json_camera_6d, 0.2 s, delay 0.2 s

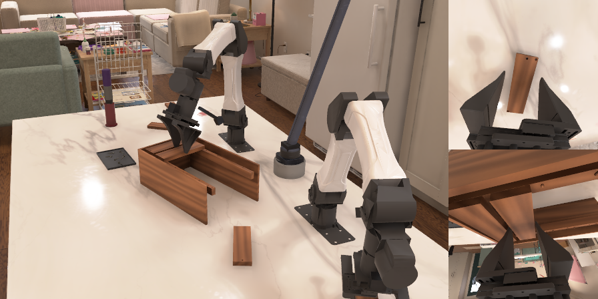R -125 -7 1447, -36 93 5, 66 29 -69, 45. L 293 272 997, 3 83 56, 99 6 -15, 67. Camera 1443, 0 -92 -40
{"right": {"position": [-0.125, -0.007, 1.447], "rotation": [0.656, 0.221, 0.722, 0.661, 0.293, -0.690], "gripper": 0.045}, "left": {"position": [0.293, 0.272, 0.997], "rotation": [0.161, -0.558, 0.814, 0.986, 0.063, -0.152], "gripper": 0.067}}

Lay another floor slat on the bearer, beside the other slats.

{"right": {"position": [-0.125, -0.016, 1.443], "rotation": [0.655, 0.219, 0.723, 0.662, 0.294, -0.689], "gripper": 0.045}, "left": {"position": [0.295, 0.289, 1.004], "rotation": [0.165, -0.565, 0.808, 0.986, 0.067, -0.155], "gripper": 0.060}}
